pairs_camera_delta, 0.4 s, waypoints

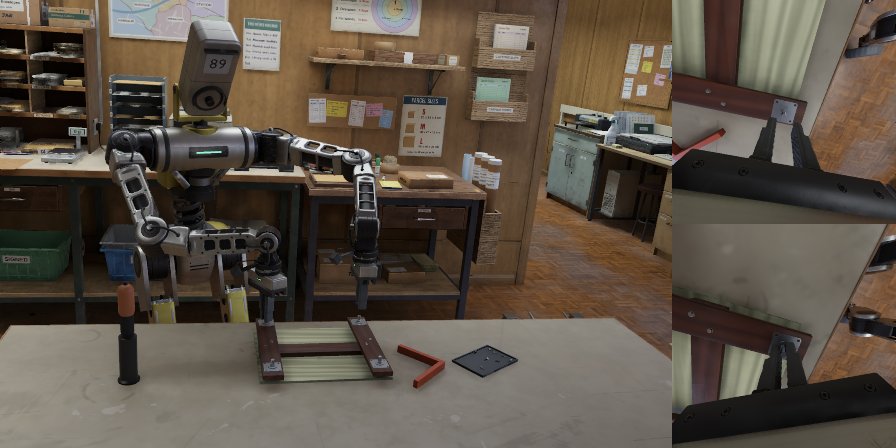R -183 240 1658, -5 96 27, -64 -24 73, 9. L 67 210 1694, -6 96 28, -18 -29 94, 22. Base. Camera 1515, 6 -96 -28

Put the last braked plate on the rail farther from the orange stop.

R: position x=-1 y=+5 z=-3 rotation rx=+0.0 ry=+0.1 rz=+0.1 grip=-8 | L: position x=+1 y=+1 z=+0 rotation rx=+0.1 ry=+0.0 rz=+0.0 | base forward=+0 left=+0 turn_left=+0.0
